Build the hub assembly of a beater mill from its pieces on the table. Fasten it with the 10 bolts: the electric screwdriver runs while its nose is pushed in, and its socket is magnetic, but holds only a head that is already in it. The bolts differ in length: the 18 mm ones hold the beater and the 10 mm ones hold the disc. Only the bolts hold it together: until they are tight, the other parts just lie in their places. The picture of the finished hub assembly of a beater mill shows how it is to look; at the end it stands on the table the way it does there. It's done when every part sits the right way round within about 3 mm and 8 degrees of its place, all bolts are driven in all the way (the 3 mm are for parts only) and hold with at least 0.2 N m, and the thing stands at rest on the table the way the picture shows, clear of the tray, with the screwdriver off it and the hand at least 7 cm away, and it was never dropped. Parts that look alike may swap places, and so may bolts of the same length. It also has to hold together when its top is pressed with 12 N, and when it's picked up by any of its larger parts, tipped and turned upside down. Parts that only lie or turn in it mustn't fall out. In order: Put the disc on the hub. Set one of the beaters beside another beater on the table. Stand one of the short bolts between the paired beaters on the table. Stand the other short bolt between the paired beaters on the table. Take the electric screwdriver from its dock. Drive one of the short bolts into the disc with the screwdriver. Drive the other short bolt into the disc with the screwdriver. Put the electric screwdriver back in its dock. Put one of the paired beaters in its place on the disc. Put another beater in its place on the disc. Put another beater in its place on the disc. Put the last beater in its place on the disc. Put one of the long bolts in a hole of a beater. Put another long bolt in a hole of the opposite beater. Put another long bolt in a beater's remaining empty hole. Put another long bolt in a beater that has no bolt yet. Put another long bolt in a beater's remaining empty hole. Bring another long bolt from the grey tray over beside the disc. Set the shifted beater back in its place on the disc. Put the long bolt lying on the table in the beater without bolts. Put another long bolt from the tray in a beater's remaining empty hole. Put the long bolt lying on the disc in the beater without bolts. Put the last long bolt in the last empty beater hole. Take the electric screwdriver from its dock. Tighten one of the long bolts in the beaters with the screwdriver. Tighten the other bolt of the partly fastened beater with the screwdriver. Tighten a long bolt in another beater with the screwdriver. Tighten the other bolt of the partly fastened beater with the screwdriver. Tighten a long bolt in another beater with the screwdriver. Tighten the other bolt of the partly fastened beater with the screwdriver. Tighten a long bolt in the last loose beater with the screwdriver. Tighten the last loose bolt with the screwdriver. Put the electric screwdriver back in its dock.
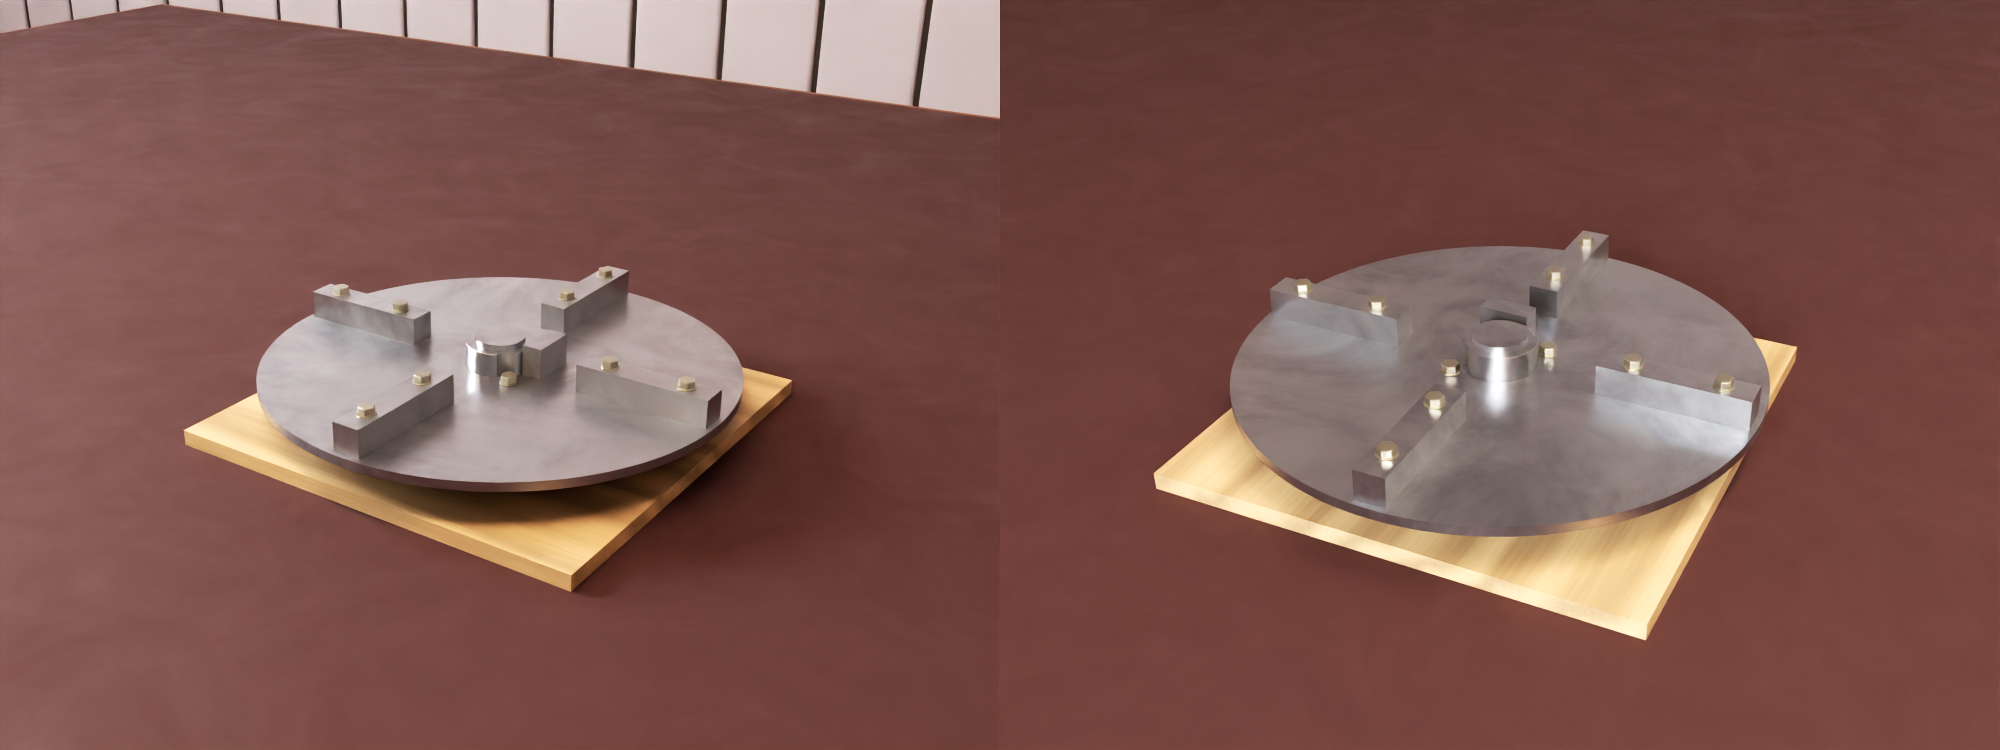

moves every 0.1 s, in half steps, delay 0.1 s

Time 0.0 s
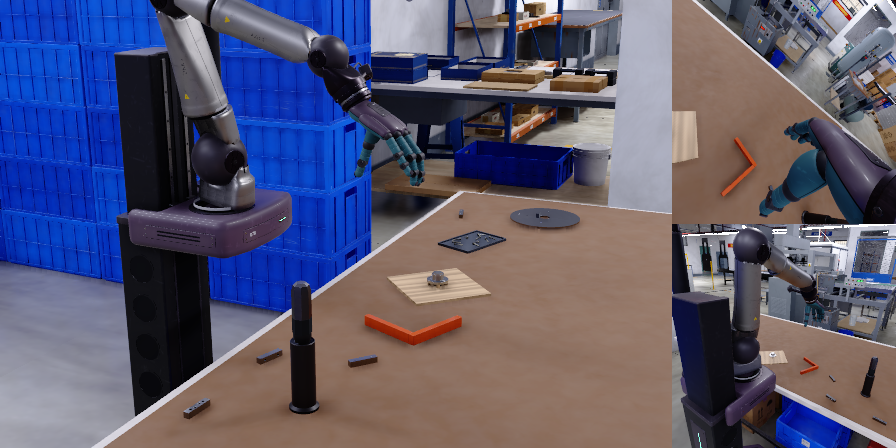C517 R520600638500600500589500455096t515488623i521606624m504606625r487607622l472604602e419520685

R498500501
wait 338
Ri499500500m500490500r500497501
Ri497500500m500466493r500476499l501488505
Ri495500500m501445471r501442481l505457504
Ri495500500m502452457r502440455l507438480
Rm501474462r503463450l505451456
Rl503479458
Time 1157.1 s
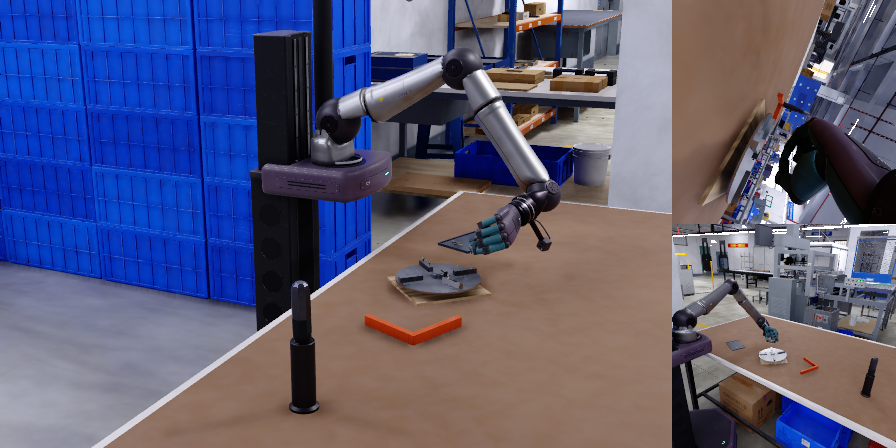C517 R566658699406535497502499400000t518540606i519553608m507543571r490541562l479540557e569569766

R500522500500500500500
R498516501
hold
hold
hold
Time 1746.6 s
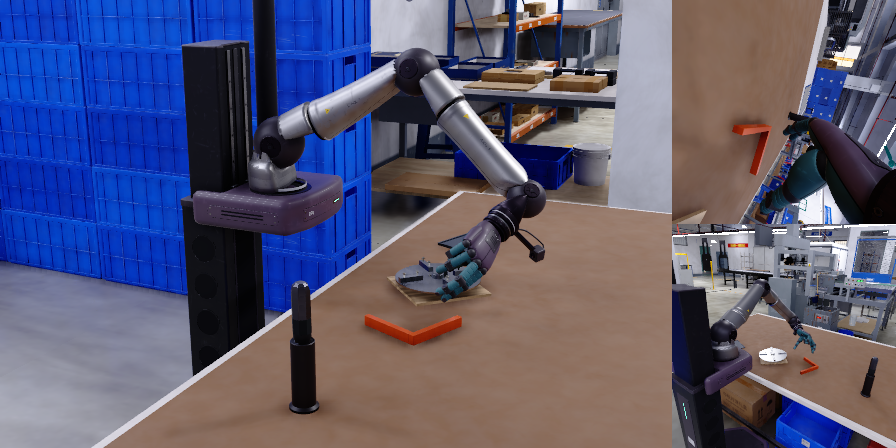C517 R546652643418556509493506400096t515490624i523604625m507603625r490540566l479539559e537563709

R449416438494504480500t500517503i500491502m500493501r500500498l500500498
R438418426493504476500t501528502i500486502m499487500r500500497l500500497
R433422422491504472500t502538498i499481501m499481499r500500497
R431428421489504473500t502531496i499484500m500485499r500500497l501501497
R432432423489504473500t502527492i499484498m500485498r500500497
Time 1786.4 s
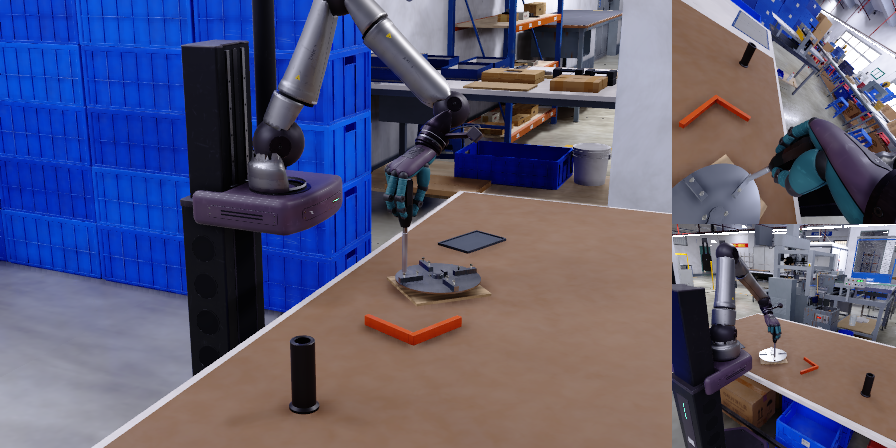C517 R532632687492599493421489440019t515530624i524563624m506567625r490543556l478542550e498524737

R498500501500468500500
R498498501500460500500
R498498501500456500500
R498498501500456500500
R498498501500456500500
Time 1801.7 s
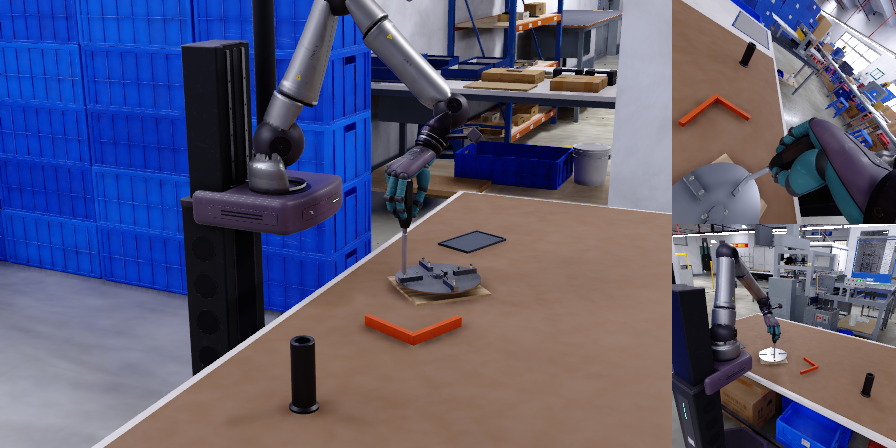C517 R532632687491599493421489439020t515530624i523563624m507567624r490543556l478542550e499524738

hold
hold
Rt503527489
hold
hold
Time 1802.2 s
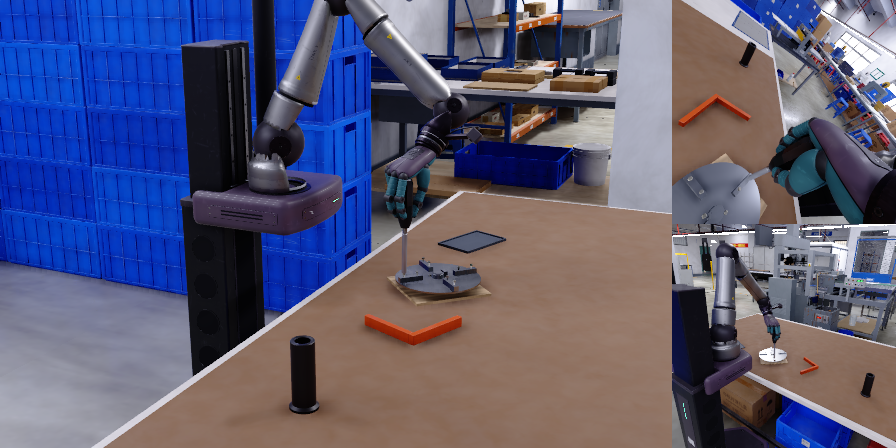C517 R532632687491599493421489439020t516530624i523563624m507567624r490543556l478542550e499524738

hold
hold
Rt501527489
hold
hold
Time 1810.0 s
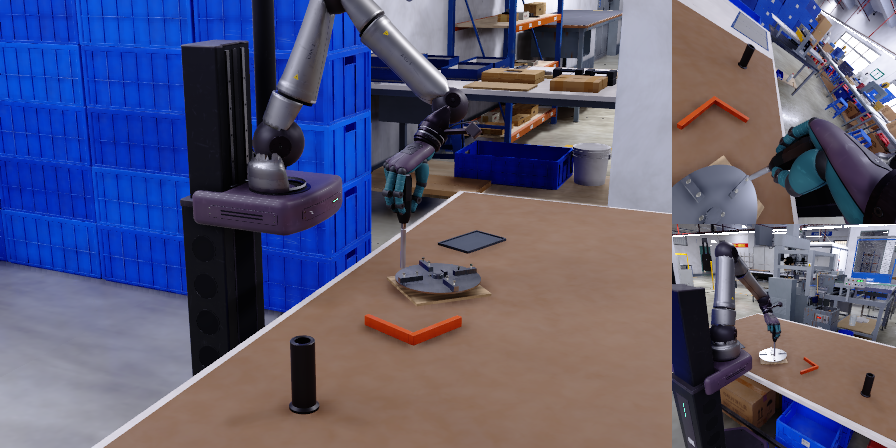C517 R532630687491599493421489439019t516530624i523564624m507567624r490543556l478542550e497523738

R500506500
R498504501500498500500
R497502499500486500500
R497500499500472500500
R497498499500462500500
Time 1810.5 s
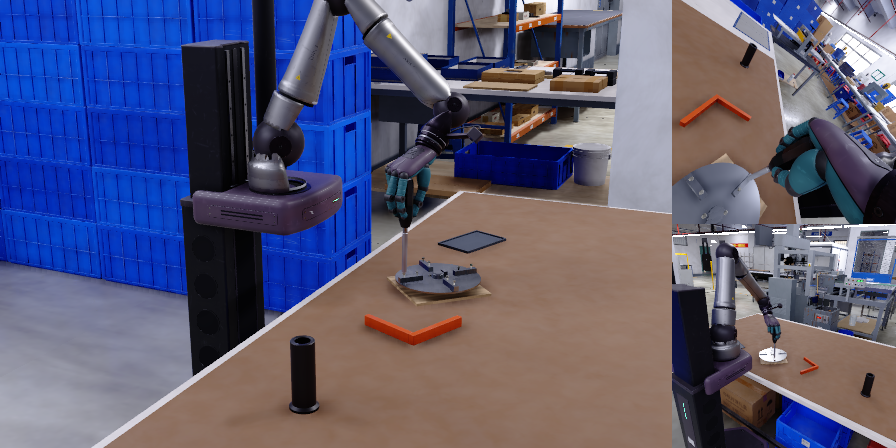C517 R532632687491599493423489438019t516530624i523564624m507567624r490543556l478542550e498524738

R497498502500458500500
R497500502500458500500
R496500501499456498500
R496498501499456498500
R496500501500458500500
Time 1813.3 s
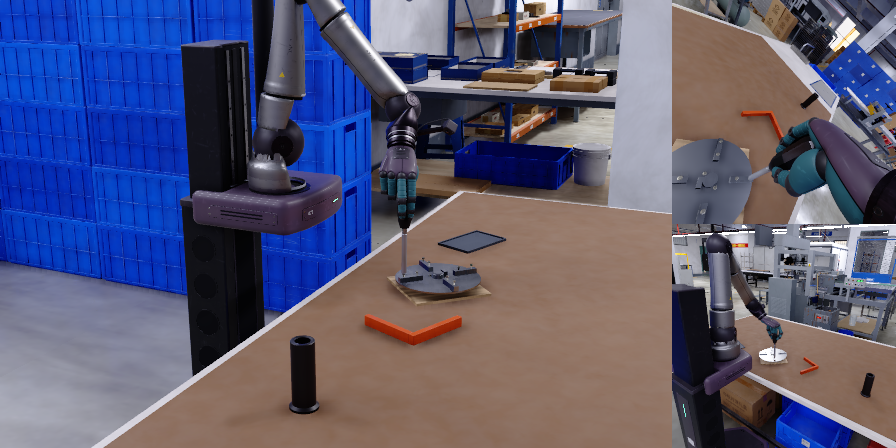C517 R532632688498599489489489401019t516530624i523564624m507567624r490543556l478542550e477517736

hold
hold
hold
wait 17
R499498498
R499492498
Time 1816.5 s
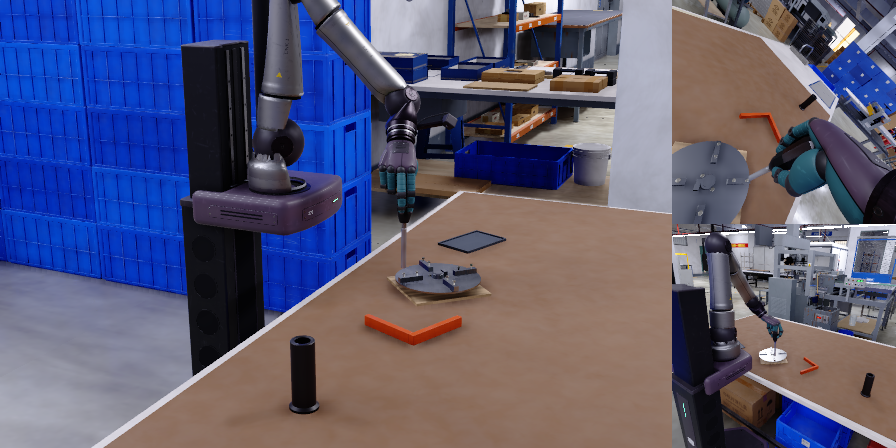C517 R532629687498599489489489401019t516530624i523564624m507567624r490543556l478542550e474517735

hold
hold
hold
hold
R497498499
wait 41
Ri499490497
hold
hold
hold
R498502501t502528489m498484493
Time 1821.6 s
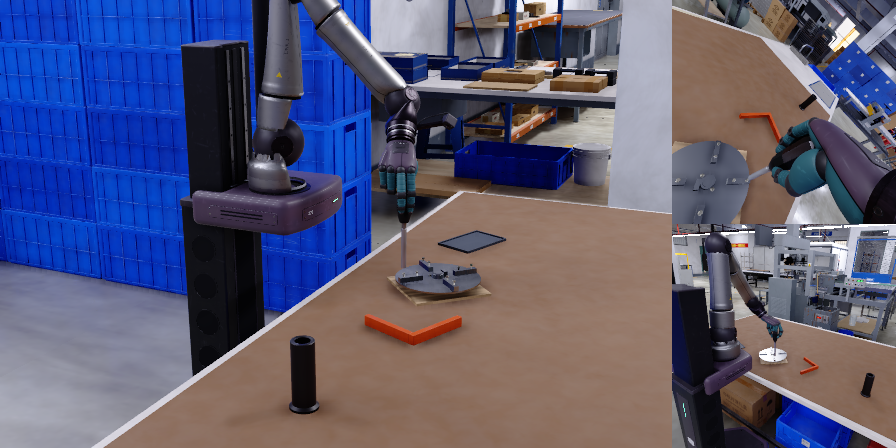C517 R532629687498599489489489401019t516530624i524563624m507567624r490543556l478542550e474517735

R499508503
R501512504
R499510503t502527489
R498508501
hold
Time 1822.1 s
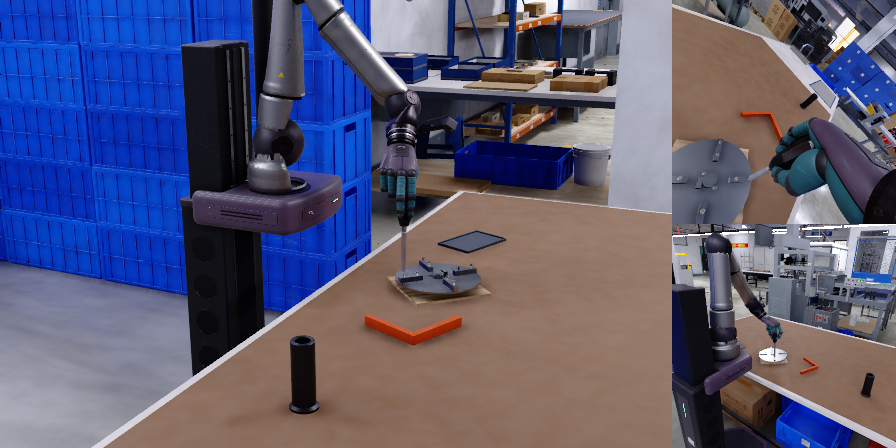C517 R532631688498599489489489401019t516531624i524564624m505567624r490543556l478542550e476517736

R499504498502508499500
R499502498502522499500t501527489
R499500498500534500500
R502500499500542500500
R502500499500544500500
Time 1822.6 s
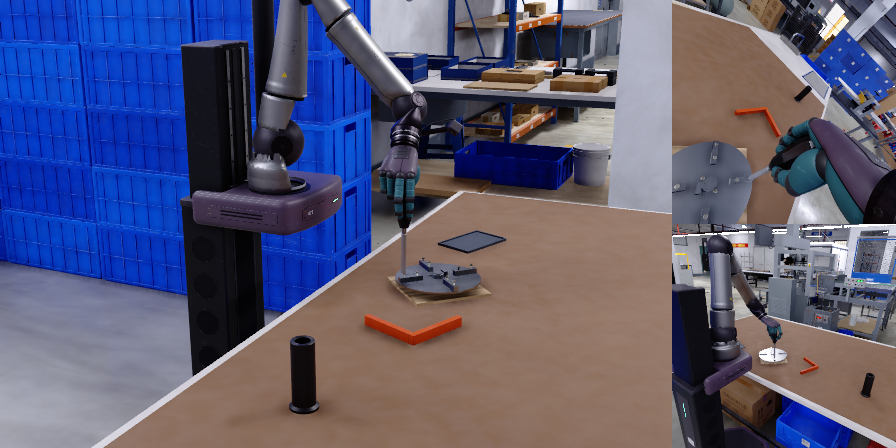C517 R532632688497599489475489404019t516531624i524564624m505567624r490543556l478542550e480518737

R501498497500544500500
R498498497500542500500
R498498497500542500500
R498500497500542500500
R498500497500544500500
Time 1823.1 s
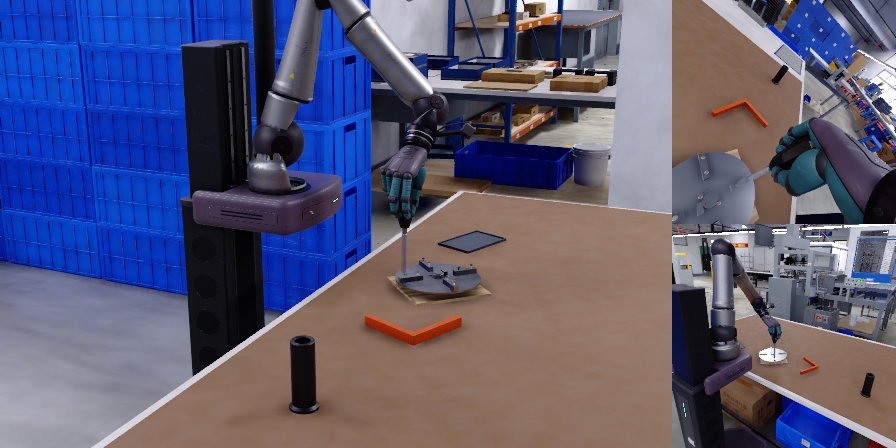C517 R532632688494599491445489417019t516531623i524563624m505567624r490543556l478542550e490520738

R498500497500544500500
R498500497500544500500t500527489
R499500498500534500500
R499500498500520500500
Rm501484493
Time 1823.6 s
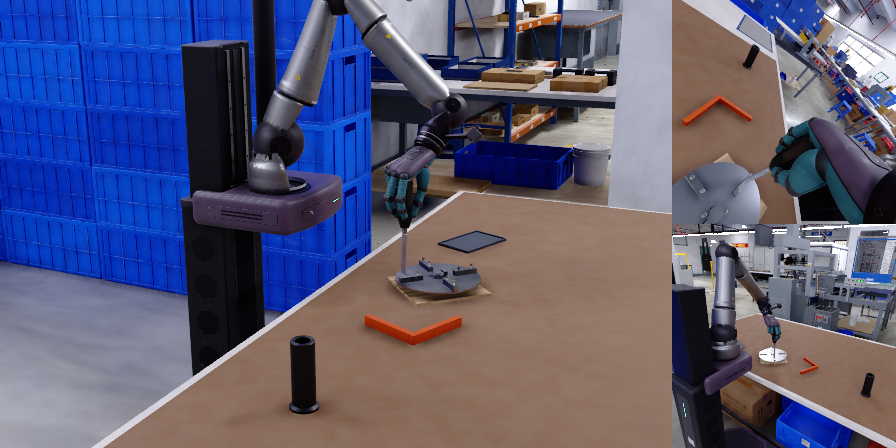C517 R532632687492599493422489438019t515531623i524563624m505567624r490543556l478542550e498524738

Ri498489496
hold
hold
Rt502527489
hold
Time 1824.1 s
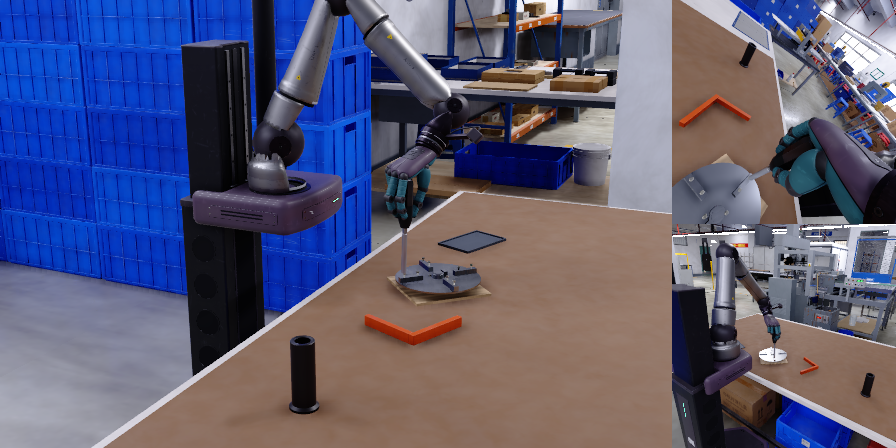C517 R532632687491599493421489439019t515531623i524563624m507567624r490543556l478542550e499524738

hold
hold
hold
hold
hold
hold
Rt503527489
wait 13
Rt503527489
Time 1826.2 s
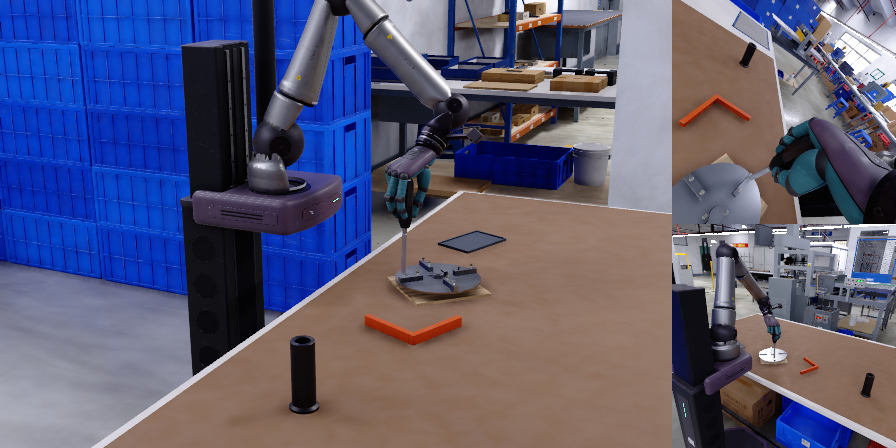C517 R532632687491599493421489439019t515531623i524563624m507567624r490543556l478542550e499524738

hold
hold
hold
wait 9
R497496499
R496488498
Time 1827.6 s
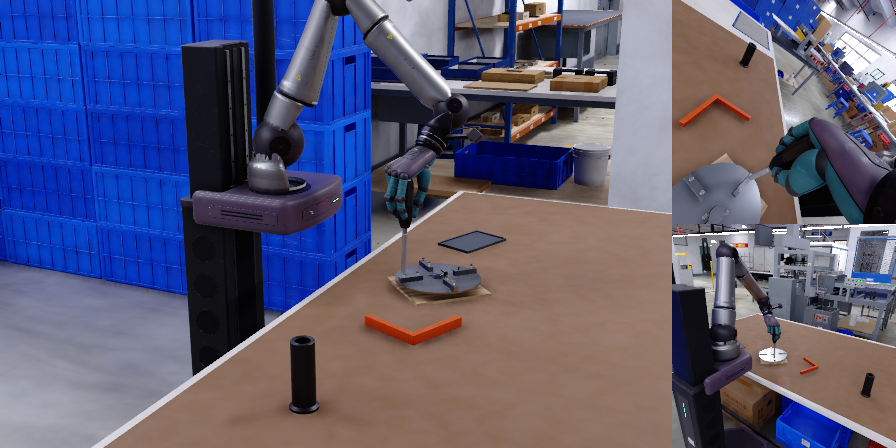C517 R532632687491599493421489439019t516531623i524563624m507567624r490543556l478542550e499524738

R496482498
R493478497
R493482497
hold
hold
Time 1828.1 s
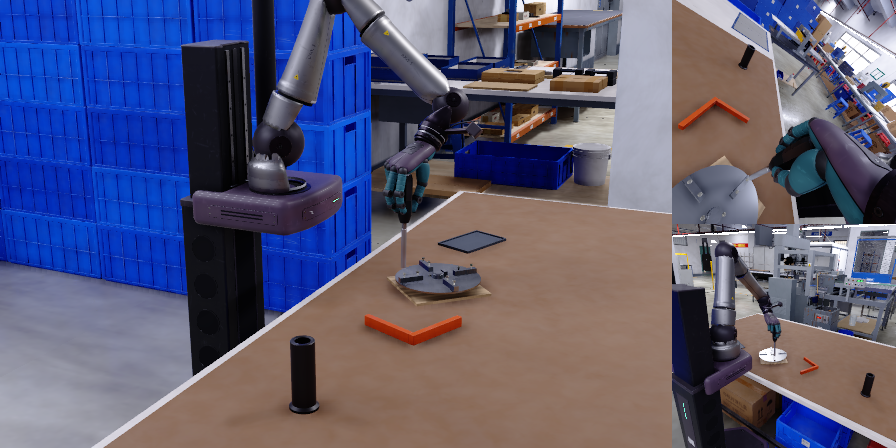C517 R532629687491599493421489439019t516531624i524563624m507567624r490543556l478542550e497523738

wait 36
Rt501527489
hold
hold
Rt502527489
hold
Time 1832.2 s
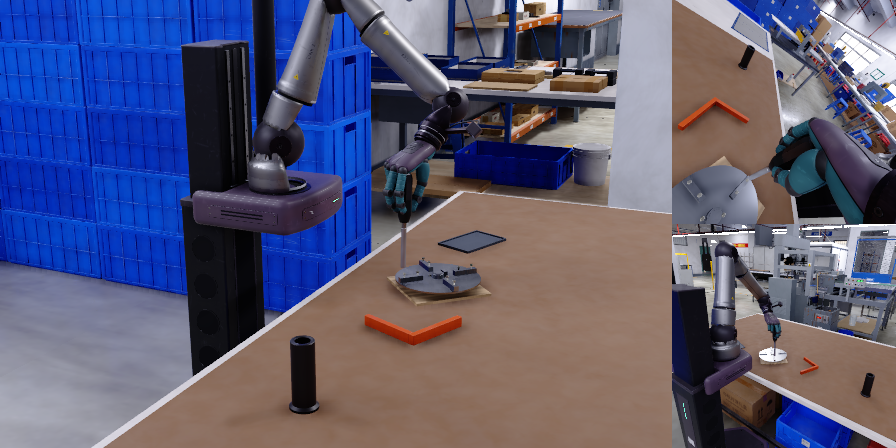C517 R532629687491599493421489439019t516531624i524563624m507567624r490543556l478542550e496523738

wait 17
R500504500
R503510501
R504514502
R503510501
R500506500
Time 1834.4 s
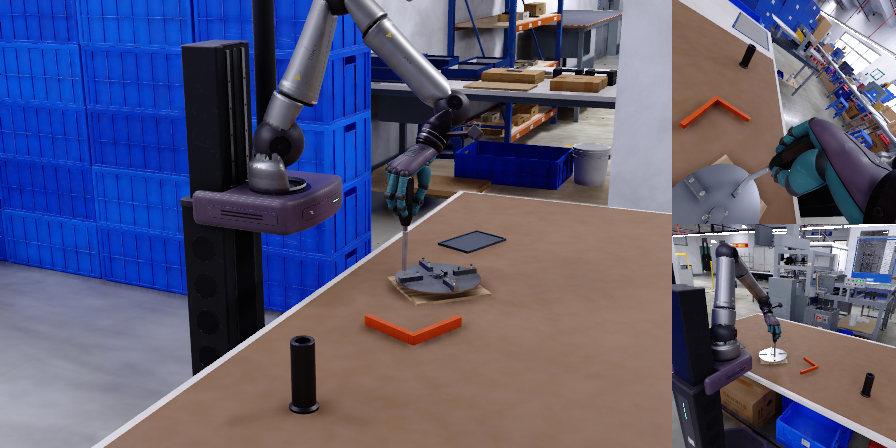C517 R533631687491599493421489439019t516531624i524563624m507567624r490543556l478542550e498524738

R497502499500498500500
R497502499500484500500
R498500501500470500500
R497500502502460499500
R497500502502458499500
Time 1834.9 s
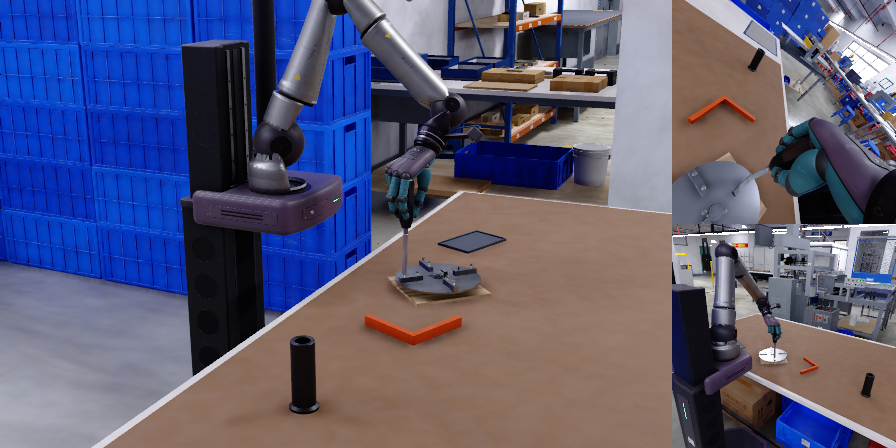C517 R533632687492599492429489431019t516531624i524563624m507567624r490543556l478542550e497523738

R497500502500456500500
R497500502500456500500
R497500502500456500500
R496500501500458500500
R496502501499458498500
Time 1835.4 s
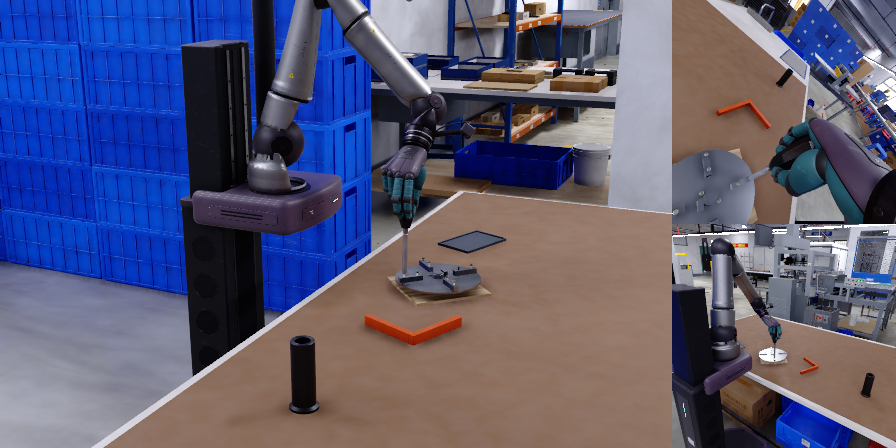C517 R533632688495599490456489411019t516531623i524563624m507567624r490543556l478542550e489520738

R494502502499458498500
R494502502500456500500m499485494
R496502501500460500500
R497502499500474500500
hold
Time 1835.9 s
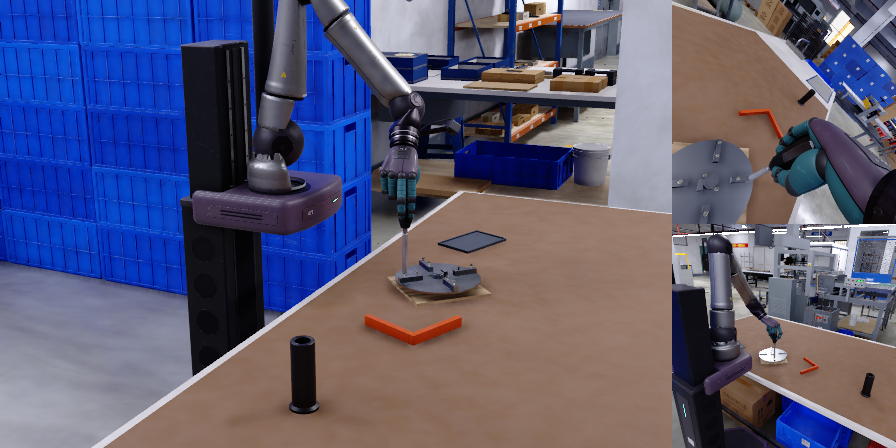C517 R532632688498599489486489402019t516531623i524563624m506567624r490543556l478542550e479518737

hold
R496500498500500500500
hold
hold
hold
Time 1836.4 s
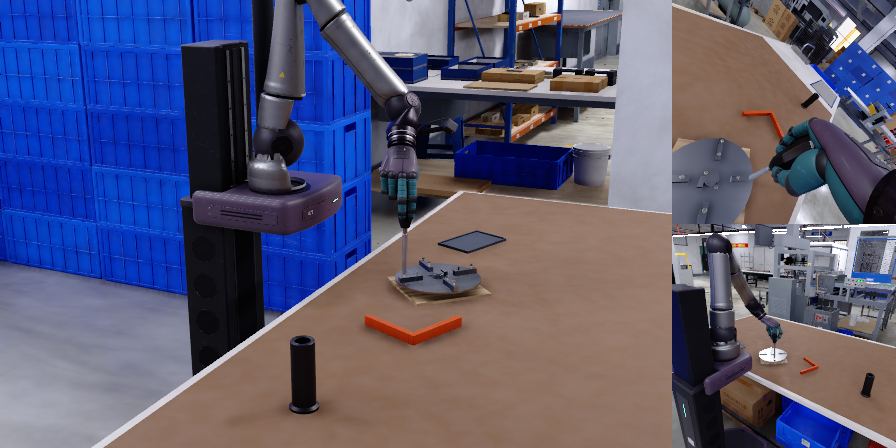C517 R532632688499599489489489401019t516531623i524563624m506567624r490543556l478542550e477517736

R499502498
hold
hold
hold
hold
hold
Rt501527489
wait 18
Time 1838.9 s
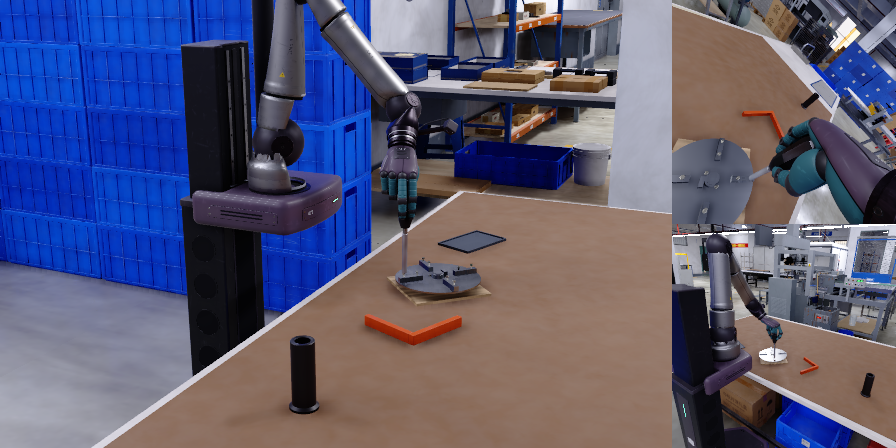C517 R532632688499599489489489401019t516531623i524563624m506567624r490543556l478542550e477517736

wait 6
R496498498
R496492498
R495484496
R496478493
R496480493
hold
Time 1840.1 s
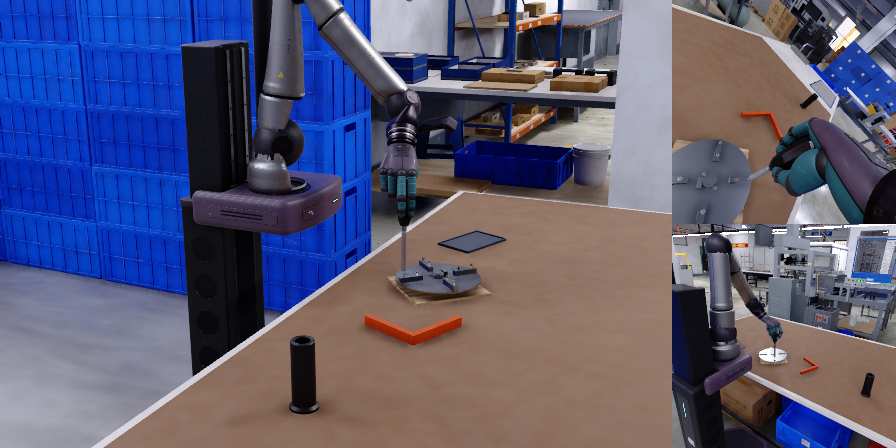C517 R532630688498599489489489401019t515531623i524563624m506567624r490543556l478542550e475517736

Rt502527489
R499496498m500484493
Ri497488496
hold
Rm499485494
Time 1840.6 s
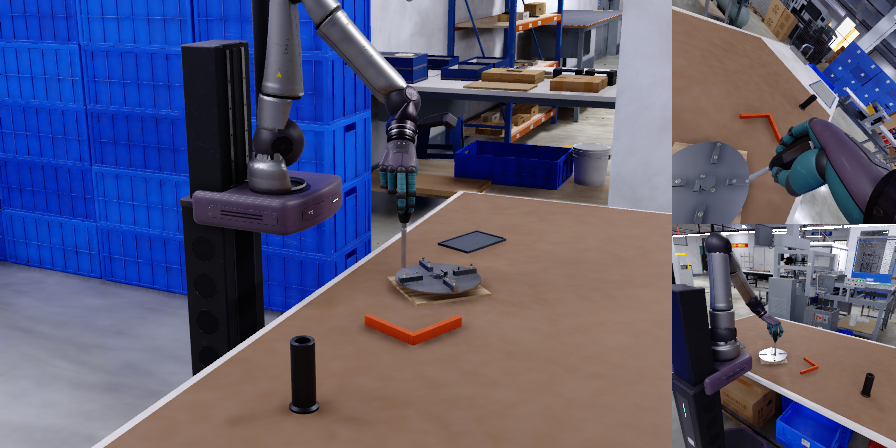C517 R532629687498599489489489401019t515531623i523563624m507567624r490543556l478542550e474517735

Ri499488496
hold
hold
hold
Rm499484493
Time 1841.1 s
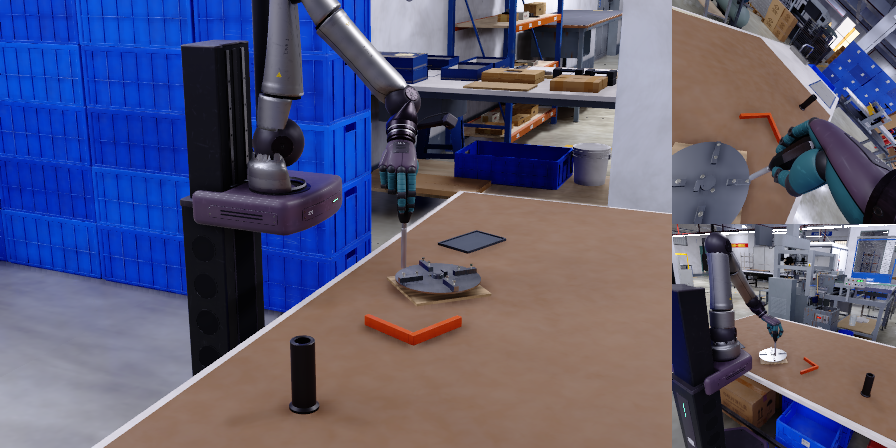C517 R532629687498599489489489401019t515531623i524563624m507567624r490543556l478542550e474517735

hold
hold
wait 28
Ri497488496
hold
Ri498488496
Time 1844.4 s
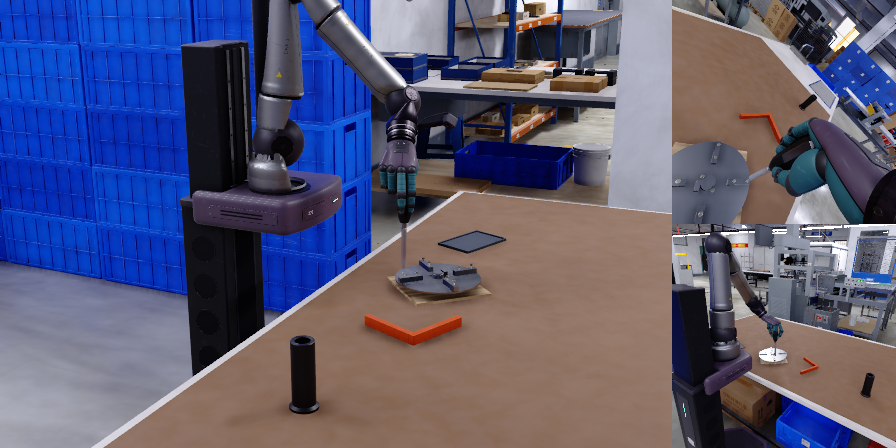C517 R532629687498599489489489401019t515531623i523563624m506567624r490543556l478542550e474517735

hold
hold
hold
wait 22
R498502501
R501508504
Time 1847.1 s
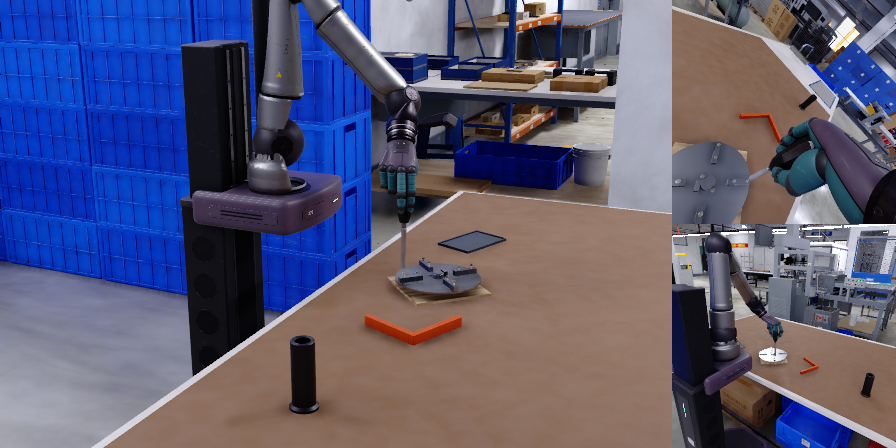C517 R532629687498599489489489401019t515531623i523564624m506567624r490543556l478542550e474517735

R502512506
R501512504
R499508503
R498506501
R499504498500508500500
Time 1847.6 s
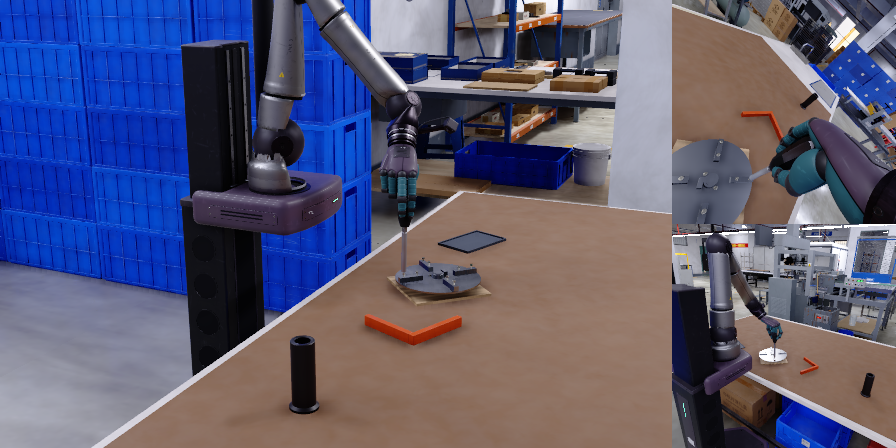C517 R532632688498599489489489401019t515531623i523563624m506567624r490543556l478542550e476517736

R499502498500522500500
R501500497500534500500
R501498497500540500500
R501498497500542500500
R501498497500544500500
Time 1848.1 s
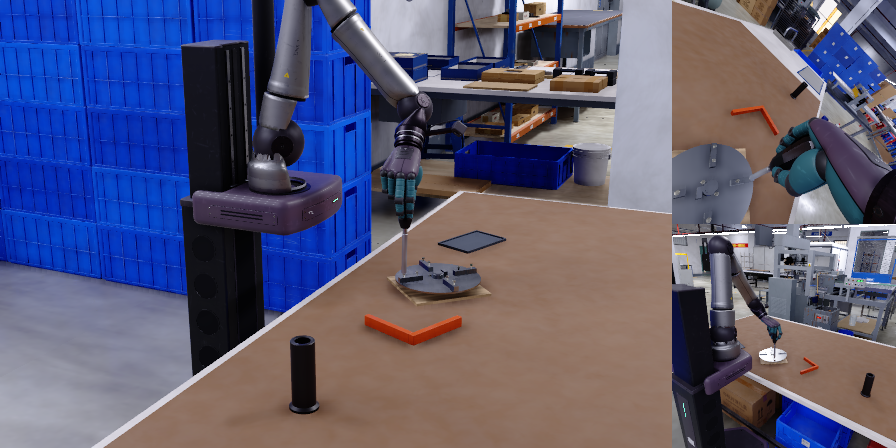C517 R533632688496599489469489406019t515531623i523563624m506567624r490543556l478542550e483518737

R501498497500544500500
R498498497500544500500
R498500497500542500500t501527490
R498500497500542500500
R498500497500544500500
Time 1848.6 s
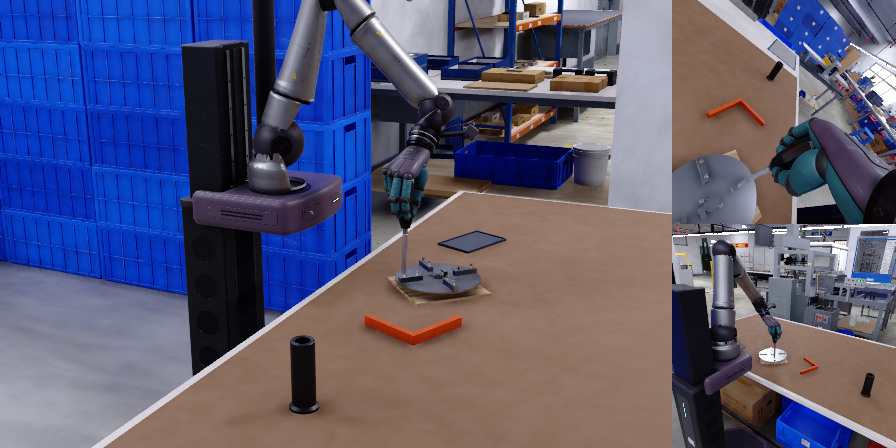C517 R533632687493599491439489421019t515531624i523563624m506567624r490543556l478542550e492521738

R498498497500544500500t502527489
R498498497500534500500
R498498497502520499500
hold
hold
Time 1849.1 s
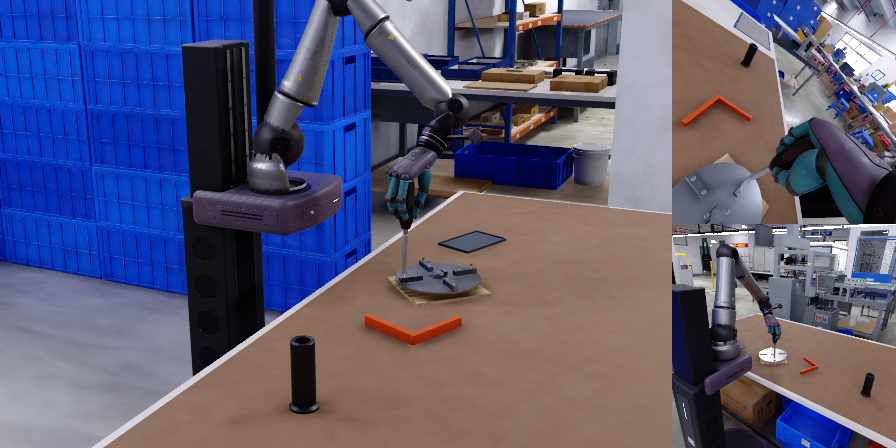C517 R533633687491599493421489439019t515531624i523563624m506567624r490543556l478542550e499524738

R497498499500500500500
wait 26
Rt503527489
hold
hold
hold
